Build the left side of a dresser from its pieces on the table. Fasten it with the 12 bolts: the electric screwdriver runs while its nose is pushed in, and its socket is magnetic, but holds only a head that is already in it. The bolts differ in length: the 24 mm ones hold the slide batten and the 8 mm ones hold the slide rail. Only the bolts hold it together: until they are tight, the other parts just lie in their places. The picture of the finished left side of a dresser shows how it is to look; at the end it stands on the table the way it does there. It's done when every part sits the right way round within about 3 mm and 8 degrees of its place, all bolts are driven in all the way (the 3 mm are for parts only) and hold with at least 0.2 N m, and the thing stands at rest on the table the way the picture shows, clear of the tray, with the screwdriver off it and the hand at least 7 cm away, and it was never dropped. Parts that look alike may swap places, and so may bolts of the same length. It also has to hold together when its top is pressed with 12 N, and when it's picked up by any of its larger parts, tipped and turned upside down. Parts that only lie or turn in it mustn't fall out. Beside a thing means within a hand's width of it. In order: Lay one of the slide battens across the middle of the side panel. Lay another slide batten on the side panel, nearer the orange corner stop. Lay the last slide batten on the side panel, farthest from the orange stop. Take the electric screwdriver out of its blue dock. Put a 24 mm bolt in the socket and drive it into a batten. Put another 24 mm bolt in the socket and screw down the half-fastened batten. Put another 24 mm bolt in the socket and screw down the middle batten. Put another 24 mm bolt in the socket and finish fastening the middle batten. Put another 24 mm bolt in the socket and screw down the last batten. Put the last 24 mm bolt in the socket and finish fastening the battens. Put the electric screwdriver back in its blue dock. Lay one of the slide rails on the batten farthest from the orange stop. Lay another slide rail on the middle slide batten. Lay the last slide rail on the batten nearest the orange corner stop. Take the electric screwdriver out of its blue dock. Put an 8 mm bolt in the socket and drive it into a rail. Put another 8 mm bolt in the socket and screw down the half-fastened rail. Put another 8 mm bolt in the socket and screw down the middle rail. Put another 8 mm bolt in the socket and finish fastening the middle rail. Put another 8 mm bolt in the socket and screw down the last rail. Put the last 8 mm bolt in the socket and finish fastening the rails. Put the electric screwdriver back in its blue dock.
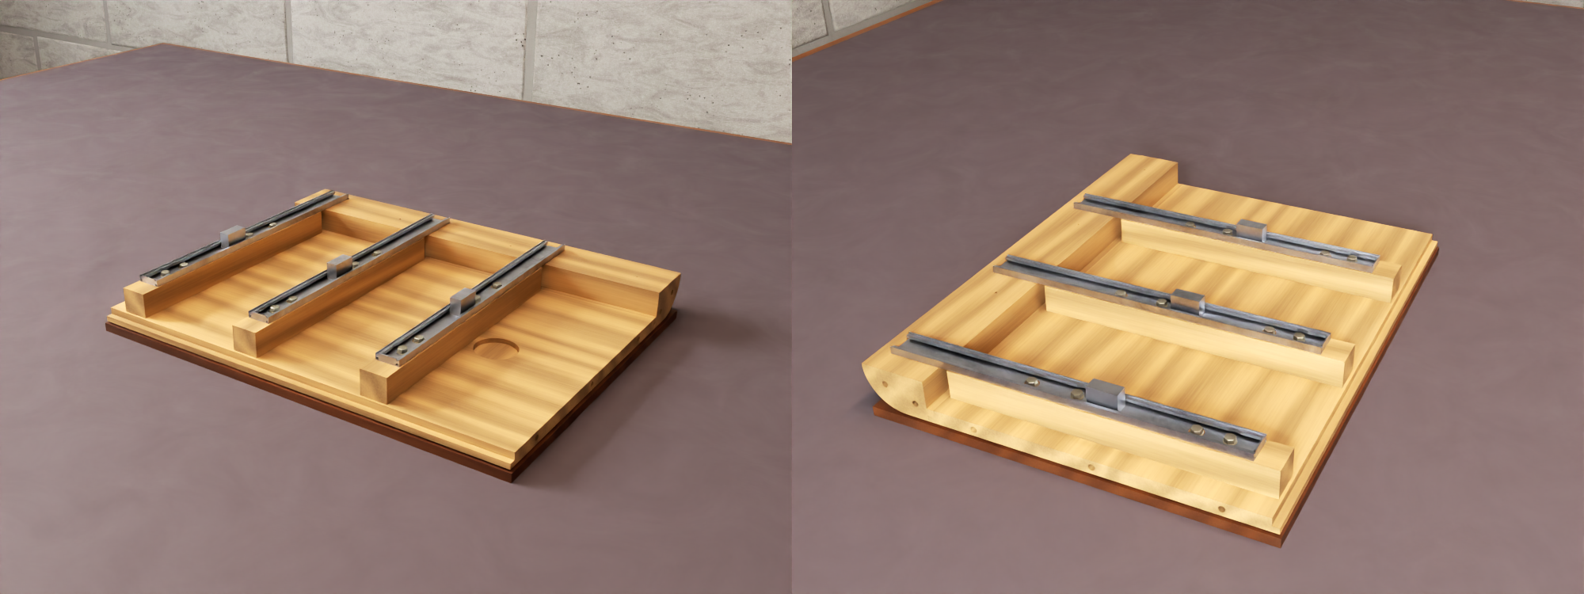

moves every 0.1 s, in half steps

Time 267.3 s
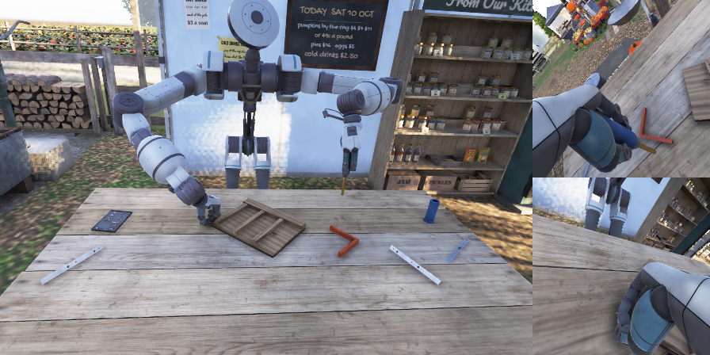C525 R455685528498600507557496582000t524549633i528565635m509555582e372579563 L592615529518598509508490599008t522462653i537425656m508443653e658557639

R500488500e498488499
R499472502
R497450501500504500500
R496438500499508502500e477466508
R496446499500518506500 Li492526489
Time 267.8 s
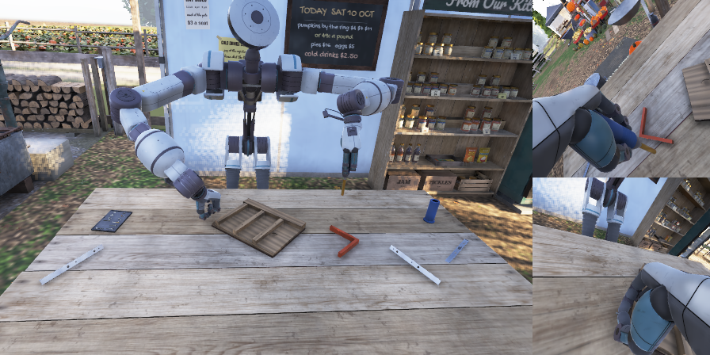C525 R454676528498600506559496581000t524549633i528565635m509555582e368574564 L592615529518598509508490599008t523462653i537425656m508443652e658557639

R498468499499530508500 Lm500500501
R500488500498536510500
R501492498498538510500e477482515
R501492498499538508500
R498490499499540508500
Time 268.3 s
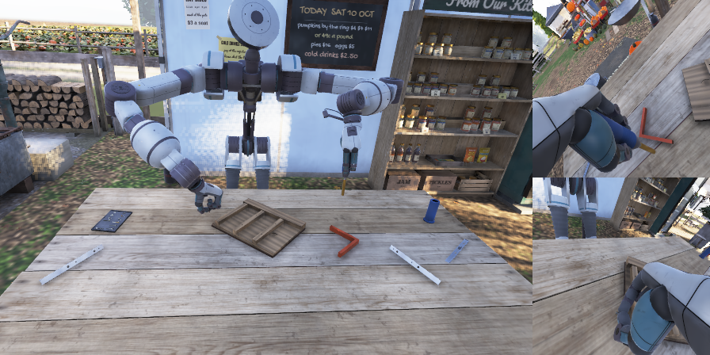C525 R454672528491599507580504560000t524549633i528565635m509555582e363569567 L592615529518598509508490599008t523463653i536425656m508443652e658557639

R498490499499540508500e476480518 L489496500500502500500
R496490499500540506500 L472496500500506500500
R497492497499540504500 L451496498500512500500
R496492499499540504500 L432496497502516501500
R496490499499540502500e475482520 L413492498502520501500
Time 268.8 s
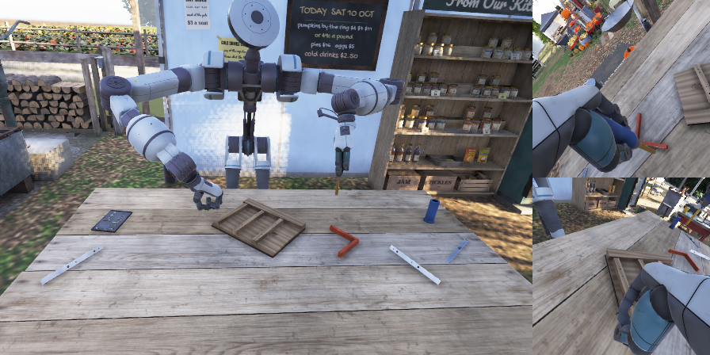C525 R454669527487599510596510527000t524549633i528565635m509555582e357565572 L583614528519598508515489598008t523463653i536425656m508443652e657558634

R496490499500538500500 L397488498502524501500m500499500e476498435
R496490499501540498500 L389488499500526500500
R497488497501540498500 L386488495500526500500
R494492498503540497500 L387494498502526501500e461500420
R493492497502540494500 L388490494502526501500
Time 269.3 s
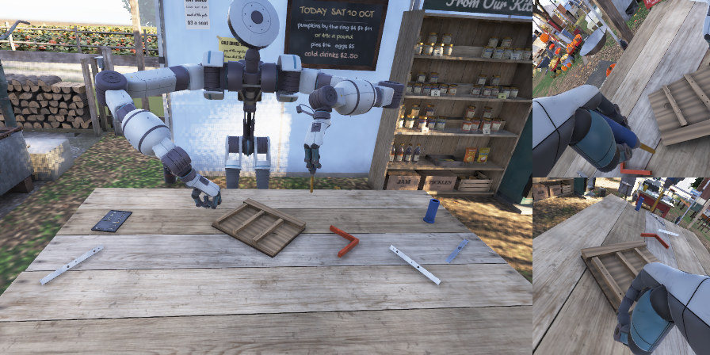C525 R453667527492598516599509493000t524549633i528565635m509555582e351561577 L556612527521598504537488592008t523463653i536425656m508443652e649558615

R493490497502540494500 L390488495500526500500
R493490497503538493500e476486527 L388488494500526500500e449498422
R494488498502538490500 L390486495499526502500
R494490500502538490500 L393486494501526503500
R493494501504538489500t500502499 L393492498501526503500e441498427
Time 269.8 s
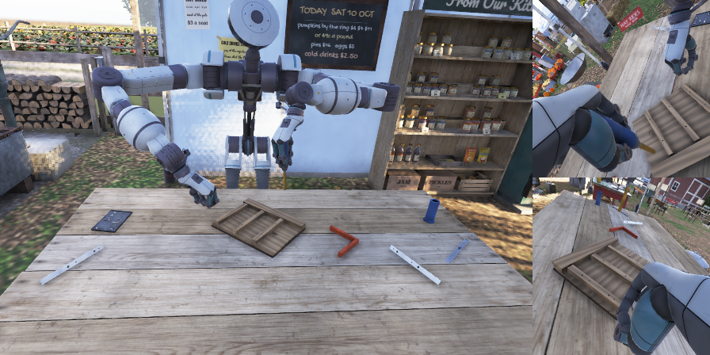C525 R452664526505598519591504459000t524549633i528565635m509555582e344558584 L527610525521598500557488581008t523463653i536425656m508443652e636558594

R492492499505538487500e476494529 L391490498499526502500
R492494499504538484500 L394488496500526500500
R494488498503536482500 L395482495499526502500
R493494501505534483500 L396488495499526502500
R493492501506534481500e476512538 L396490497499526502500e428496443
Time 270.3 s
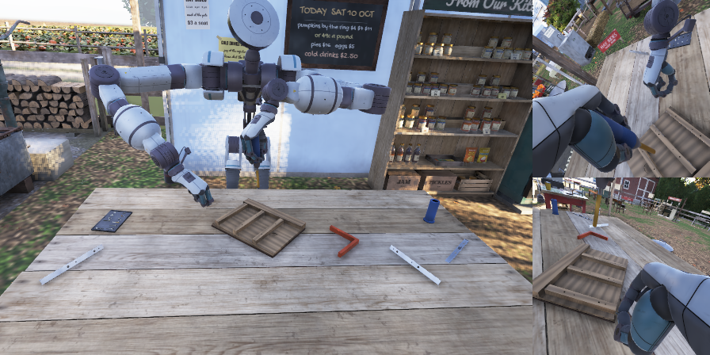C525 R451662526524595520573496432000t524549633i528565635m509555582e338558592 L500607523520598495574488566008t523463653i536425656m508443652e618558577

R491490501506534479500 L393488498499526502500
R488494502506534479500e475518542 L390488499499526502500
R490494503507532477500e475526546 L390492501499528502500e417498450
R491492501506530474500 L390490501499528502500
R490490498507530473500 L394486501497526501500
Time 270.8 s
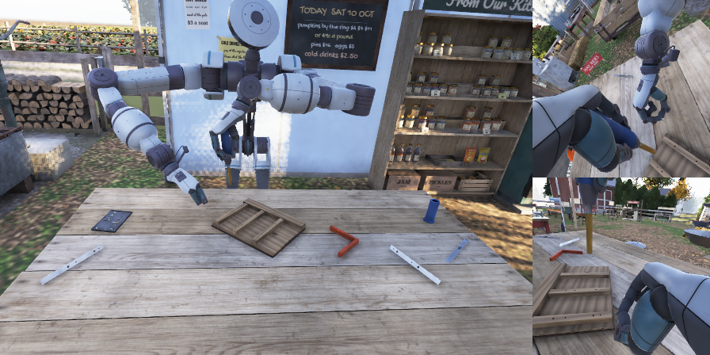C525 R450660526545588516551490415000t524549633i528565635m509555582e332563602 L475605522518598490587488548008t523463653i536425656m508443652e597556563

R493494501507530473500 L402488502499524502500m500499501
R495496502506526474500 L421490499499520502500e435496474
R495498502506520479500 L445494497499514502500
R497496501506516481500 L461498500499510502500
R497496501506514481500 L472504500499506502500
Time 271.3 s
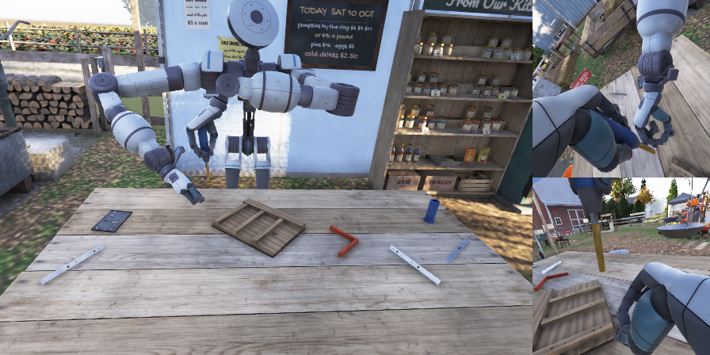C525 R449658526565575509528487405000t524549633i528565635m509555582e329569611 L454603522516598487594489532009t523463653i536425656m508442653e581556556

R493496501505516476500e489542539 L482512502499504502500
R492496499507520473500 L493518501e496508499
R490500503508520469500e493536534 L499516504
R493484497508520464500
R494506509512516464500i500498499
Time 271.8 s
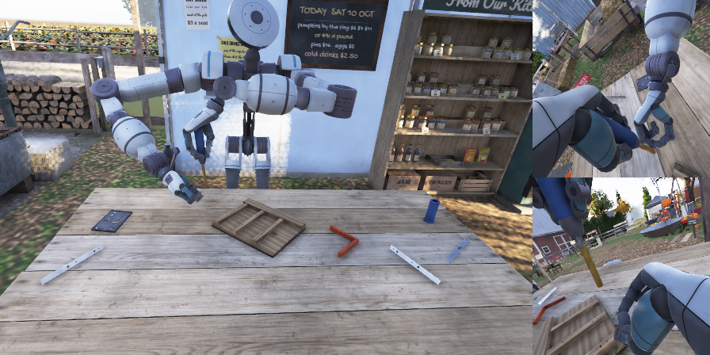C525 R448655525582558502510488401000t524549633i528565635m509555582e327577618 L450605522515598485595490530009t523463653i536425656m508442653e580558555

R492496499508516462500
R492498499510514463500
R493502501510512463500 L500500500
R496498500511510461500
R495500502511508461500
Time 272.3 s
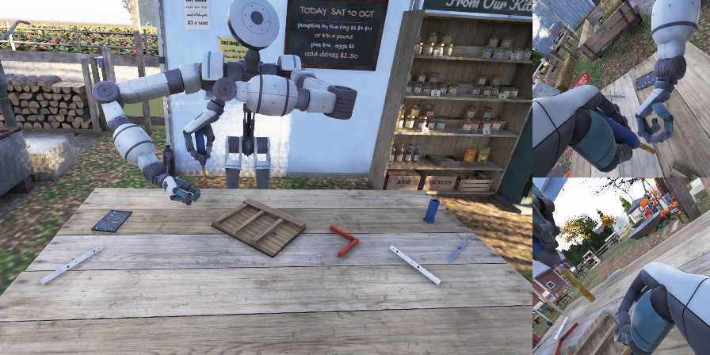C525 R447653525597525495495499400000t524549633i528565635m509555582e327579617 L451607522515598486595490530009t523463653i536425656m508442653e580558555

R497500501511506461500
R500498500510504463500
R503496499509504467500
R510490497509504471500
R520480497506502481500
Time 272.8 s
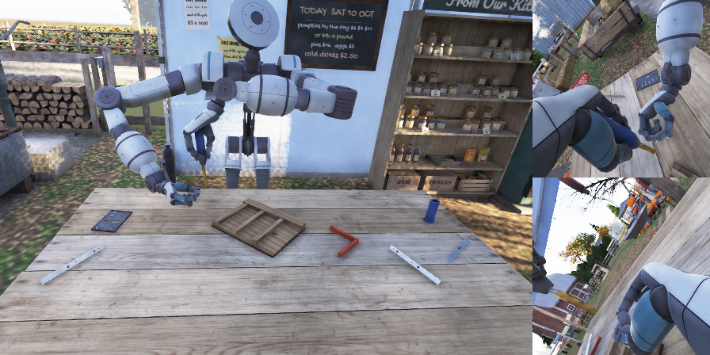C525 R447651525600496492492510401000t524549633i528565635m509555582e330585614 L451607522515598486595490530009t523463653i536425656m508442653e580558555

R531472497502502490500
R533474498
R526482500
hold
hold
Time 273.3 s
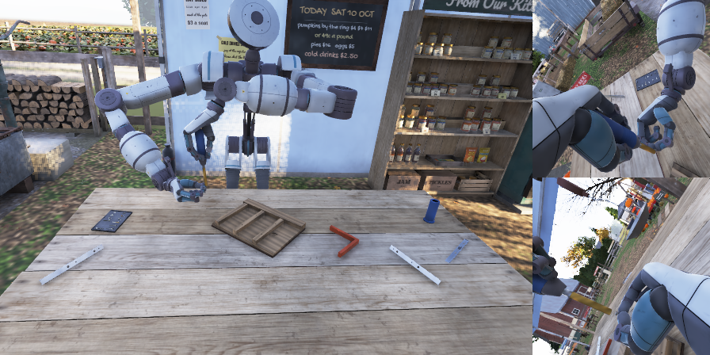C525 R454645524599492491492512401000t524549633i528565635m509555582e331586613 L451607522515598486595490530009t523463653i536425656m508442653e580558555

R500498500
hold
hold
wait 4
Lt507475492
hold
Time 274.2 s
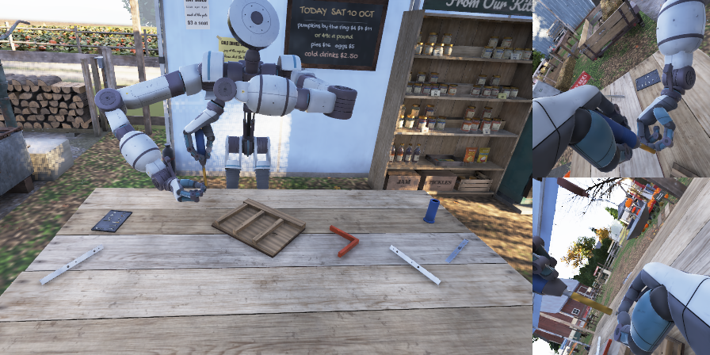C525 R454645524599492491492512401000t524549633i528565635m509555582e331586613 L451607522515598486595490530009t523463653i536425656m508442653e580558555

hold
hold
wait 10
Rt500503499
hold
hold
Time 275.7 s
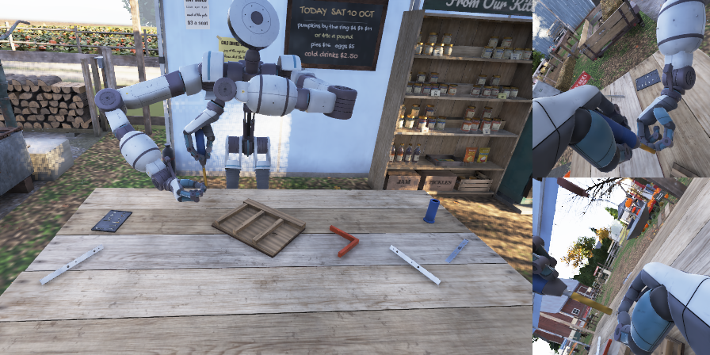C525 R454645524599492491492512401000t524550633i528565635m509555582e331586613 L451607522515598486595490530009t523463653i536425656m508442653e580558555

hold
hold
hold
hold
Rt501503499
hold
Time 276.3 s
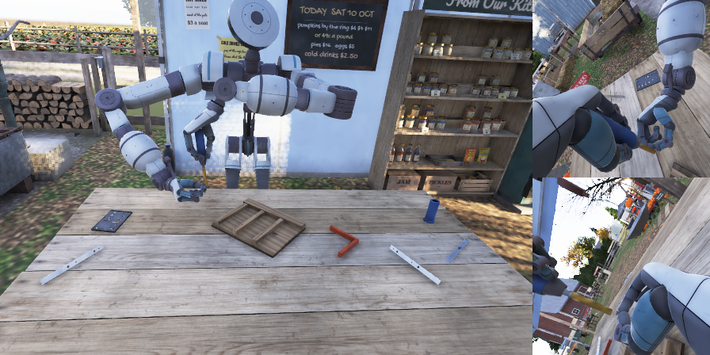C525 R454645524599492491492512401000t524550633i528565635m509555582e331586613 L451607522515598486595490530009t523463653i536425656m508442653e580558555

hold
hold
hold
hold
hold
hold
hold
hold
hold
hold
hold
hold
hold
hold
hold
hold
hold
hold
Rt501503498
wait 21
Li494527489
hold
Lt507477493m499507495
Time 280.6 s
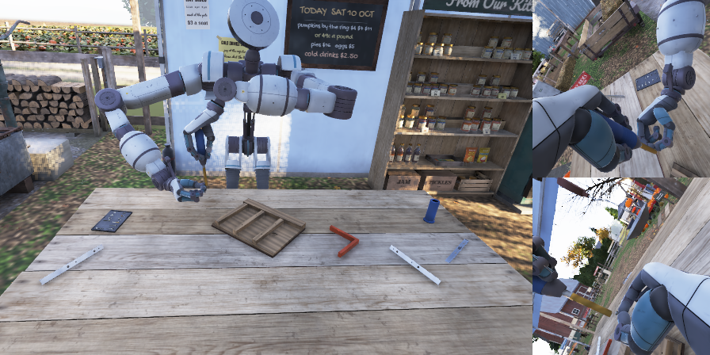C525 R454645524599492491492512401000t524550633i528565635m509555582e331586613 L451607522515598486595490530008t523463653i539426656m508442653e580558555

R500502500
Lt508476493m499506495
Lt508475492i490526489m500501499
Lm500499501
R500498500
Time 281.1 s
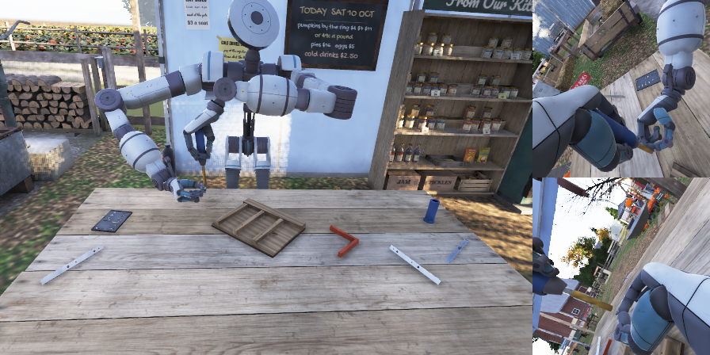C525 R454645524599492491492512401000t524550633i528565635m509555582e331586613 L451607522515598486595490530006t525463653i529424656m507450648e580558555

Lt506475492m501495503
Ri500498500 Lt503475492
Lt501475492
Lm501494503
Lt500475492
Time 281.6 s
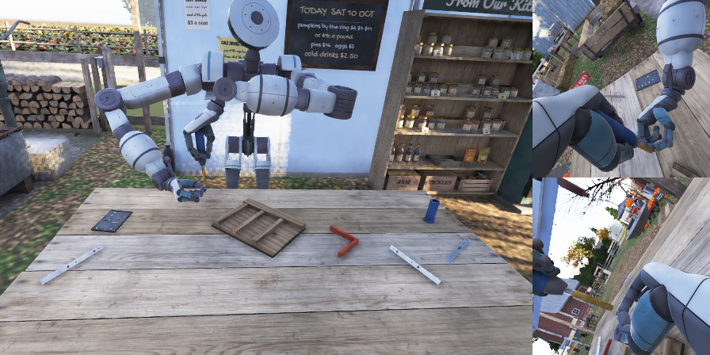C525 R454645524599492491492512401000t524550633i528565635m509555582e331586613 L451607522515598486595490530006t526463653i528424656m508448649e580558555

Lm501494503
hold
Lt500476492m501494504
hold
L500492500t499476492
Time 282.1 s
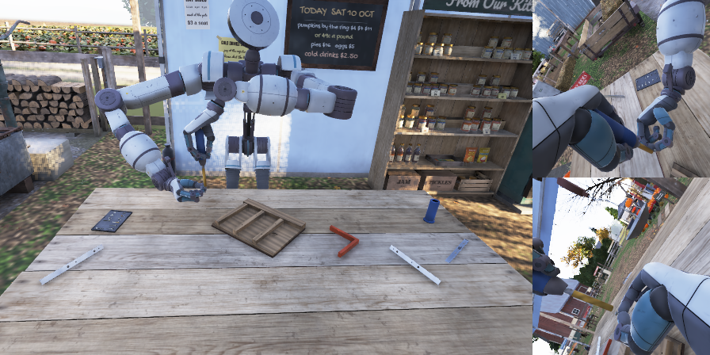C525 R454645524599492491492512401000t524550633i528565635m509555582e331586613 L451607522515598486595490530007t524463653i528424656m508448649e580558555

L499480502
R499500502 L500466504i501528489
L500452504t499476492
L518452503502496501500i501527489e517472507
L552468505504490501500t499476492
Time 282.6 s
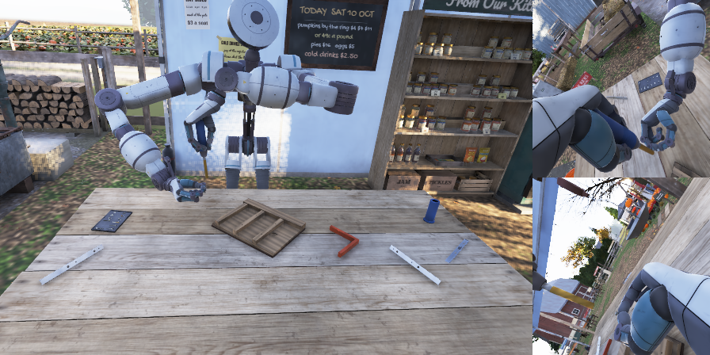C525 R453645524599492491492512401000t524550633i528565635m509555582e331586613 L452598523515598487595490531007t522463653i531425656m508446650e580554555

L585486508503486503500
L603500511504482506500t503476493i496525490e598508541
L608502509504482506500
L606502510505480504500
L603504511505480504500i495524490e594510555
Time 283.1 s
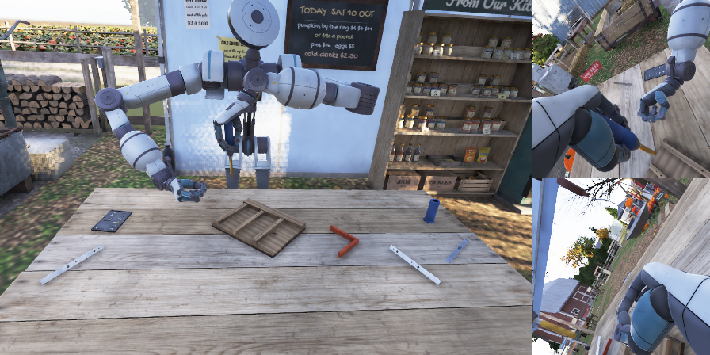C525 R454645524599492491492512401000t524550633i528565635m509555582e331585613 L479598526512599492588493546007t519462653i535426656m508444651e604556566

L603502511505480504500t505476492
R500500500 L608502511505482504500
L608502511505482504500e588504572
L608502511505480504500t506476492
L608500509505480504500
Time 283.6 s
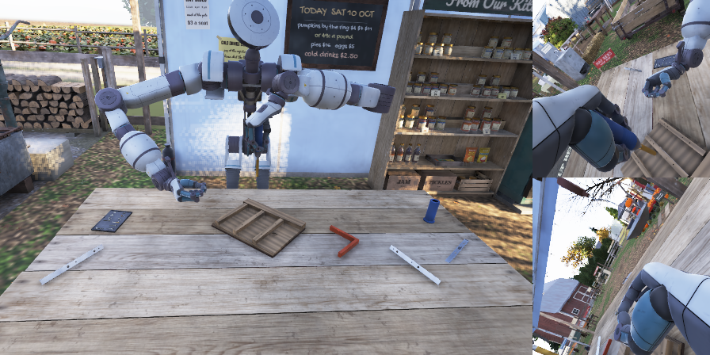C525 R454645524599492491492512401000t524550633i528565635m509555582e331586613 L506599529508600497579495561006t519462653i536426656m508444651e627557585

L611500508505480504500e578500585
L612498506505482504500
L614498506505482504500t507476492
L613498508505480504500
L613500513504480501500e557494596
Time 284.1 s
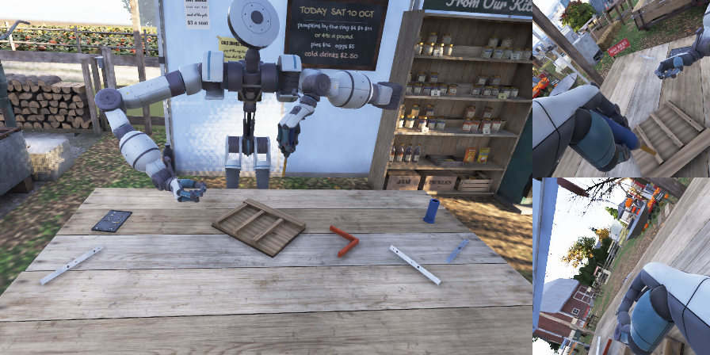C525 R454645524599492491492512401000t524550633i528565635m509555582e331586613 L535599532504600501568496573006t520462653i536426656m508444651e645559608

L613502515502480501500
L611502514502482501500t507476492i494525489
L609510513502482501500
L610506511502480501500t508476492
L610506511503480499500t509476492
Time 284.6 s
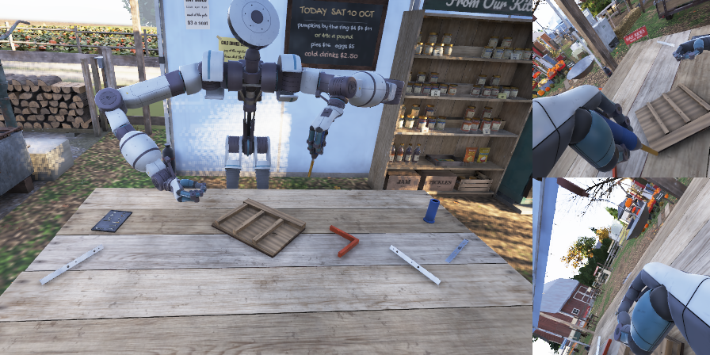C525 R454645524599492491492512401000t524550633i528565635m509555582e331586613 L561601535502600503556497583006t519462653i540428655m508443652e657558634

L610504511503480499500t510476492i490523490
L606502510500480500500t511476492m500501500
L604502509500480500500
L606504510502480501500m500500501
L608504511502480501500t510475492m500499501
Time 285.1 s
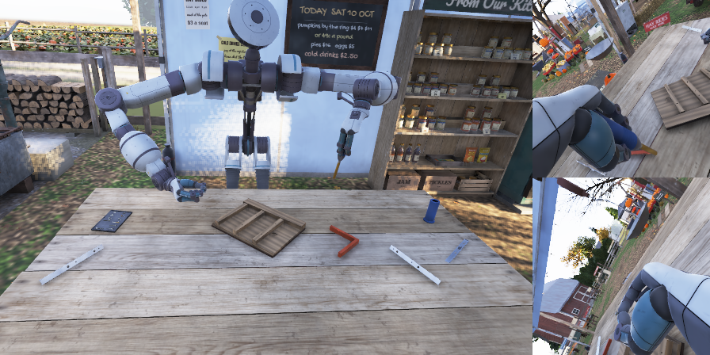C525 R453645524599492491492512401000t524550633i528565635m509555582e331586613 L588602538501600504541496591006t520462653i537427656m508444652e661556655

L607504512501482498500
L606504514501482498500m500499500
L606500514501480498500i492525489
L607502512501480498500t511475491
L606504510499482497500
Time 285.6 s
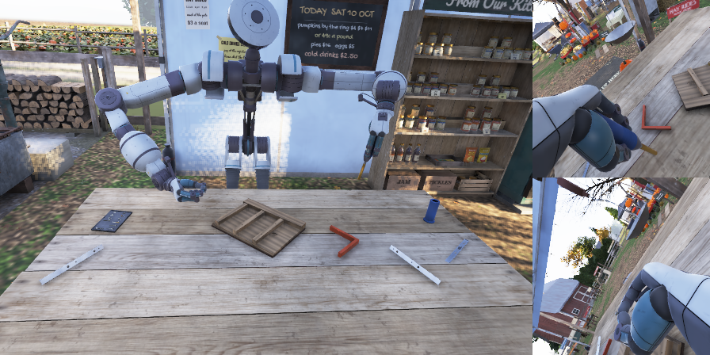C525 R454645524599492491492512401000t524550633i528565635m509555582e331586613 L619604542501600505523495597007t521463653i537427656m508443652e662553671

L608506509499482497500e498498542
Re500496496 L612504510500482496500
L612504510500482494500t510475492m499506495e497500533
L610498509499482493500
Ri500499500 L606510514500482494500
